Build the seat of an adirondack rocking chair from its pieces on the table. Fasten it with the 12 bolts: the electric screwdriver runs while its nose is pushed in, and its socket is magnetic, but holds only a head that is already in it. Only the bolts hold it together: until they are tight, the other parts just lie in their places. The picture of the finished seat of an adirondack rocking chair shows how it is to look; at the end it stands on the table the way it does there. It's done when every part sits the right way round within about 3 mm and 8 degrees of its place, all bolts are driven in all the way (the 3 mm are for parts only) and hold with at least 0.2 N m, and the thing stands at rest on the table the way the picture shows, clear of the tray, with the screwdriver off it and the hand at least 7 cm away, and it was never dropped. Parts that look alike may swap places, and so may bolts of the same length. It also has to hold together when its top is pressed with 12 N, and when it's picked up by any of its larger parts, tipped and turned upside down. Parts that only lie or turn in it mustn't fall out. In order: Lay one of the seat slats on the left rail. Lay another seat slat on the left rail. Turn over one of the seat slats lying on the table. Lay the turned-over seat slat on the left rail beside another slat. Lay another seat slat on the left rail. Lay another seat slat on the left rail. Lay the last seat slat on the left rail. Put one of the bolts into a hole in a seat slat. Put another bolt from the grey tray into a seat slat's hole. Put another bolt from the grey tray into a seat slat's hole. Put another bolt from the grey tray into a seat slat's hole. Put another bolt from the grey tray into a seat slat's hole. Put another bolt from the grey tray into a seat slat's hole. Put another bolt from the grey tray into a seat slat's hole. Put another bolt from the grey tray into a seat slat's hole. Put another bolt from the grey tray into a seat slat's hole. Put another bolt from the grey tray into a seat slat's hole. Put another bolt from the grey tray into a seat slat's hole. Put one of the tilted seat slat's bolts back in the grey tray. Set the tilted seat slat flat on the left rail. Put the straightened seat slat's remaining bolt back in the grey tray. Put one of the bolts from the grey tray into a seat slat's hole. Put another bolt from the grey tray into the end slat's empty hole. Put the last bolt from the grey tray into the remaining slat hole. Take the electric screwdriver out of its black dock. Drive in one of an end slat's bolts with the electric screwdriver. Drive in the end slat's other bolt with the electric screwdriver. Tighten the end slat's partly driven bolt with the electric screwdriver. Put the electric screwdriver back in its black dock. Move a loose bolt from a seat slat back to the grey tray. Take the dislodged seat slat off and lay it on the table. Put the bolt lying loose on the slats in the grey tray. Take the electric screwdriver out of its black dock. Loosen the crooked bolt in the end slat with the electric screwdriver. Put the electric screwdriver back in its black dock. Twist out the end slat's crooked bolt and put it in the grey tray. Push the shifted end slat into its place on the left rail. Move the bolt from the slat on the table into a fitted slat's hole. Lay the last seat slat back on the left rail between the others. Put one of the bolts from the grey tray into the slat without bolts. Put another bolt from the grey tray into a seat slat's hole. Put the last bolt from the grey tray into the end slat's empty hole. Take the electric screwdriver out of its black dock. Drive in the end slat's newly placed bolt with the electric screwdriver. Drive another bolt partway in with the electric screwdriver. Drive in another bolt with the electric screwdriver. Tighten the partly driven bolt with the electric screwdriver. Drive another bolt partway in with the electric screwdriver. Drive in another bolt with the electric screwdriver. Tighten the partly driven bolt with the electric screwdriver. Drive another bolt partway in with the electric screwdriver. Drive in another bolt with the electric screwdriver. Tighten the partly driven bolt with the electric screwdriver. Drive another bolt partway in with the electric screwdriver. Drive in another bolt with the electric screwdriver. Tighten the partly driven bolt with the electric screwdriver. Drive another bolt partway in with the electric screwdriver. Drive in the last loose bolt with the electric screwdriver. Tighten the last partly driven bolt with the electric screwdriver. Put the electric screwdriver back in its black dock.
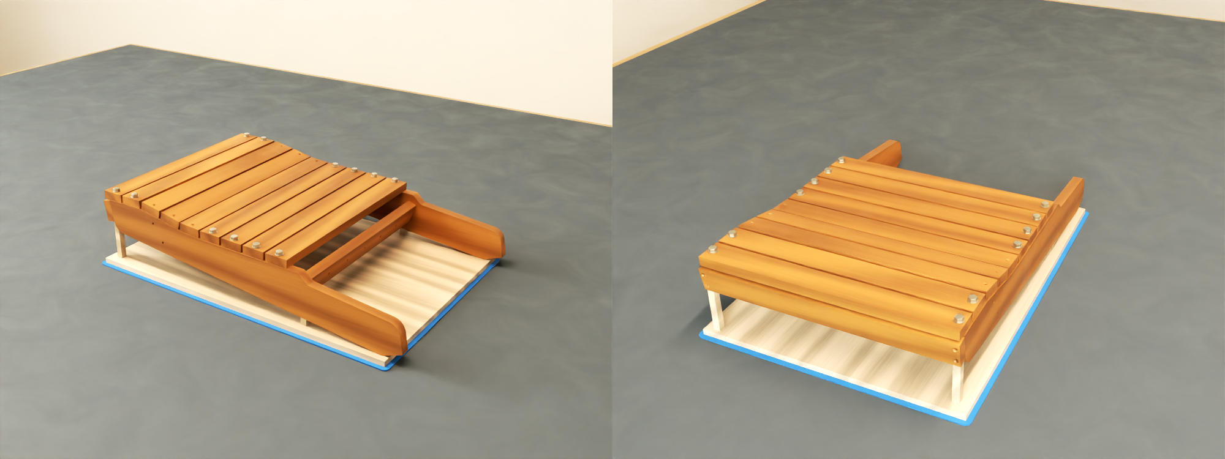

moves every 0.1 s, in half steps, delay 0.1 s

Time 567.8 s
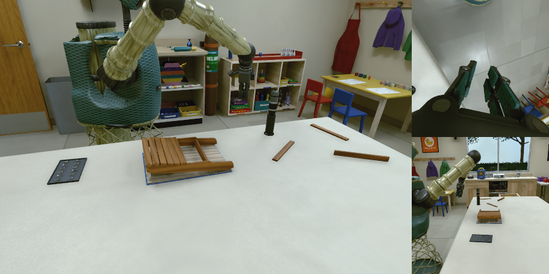C526 R552595579507596528523471593028e467490489

hold
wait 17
R500500498500500500506
R495500480500502500500
R489500459500506502500
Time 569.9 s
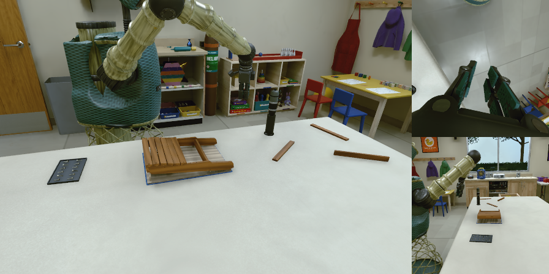C526 R552595579507596528523471593028e467490489

R484500435498518506500
R479500415497530510500
R476500405497540512500
R476500401495546514500
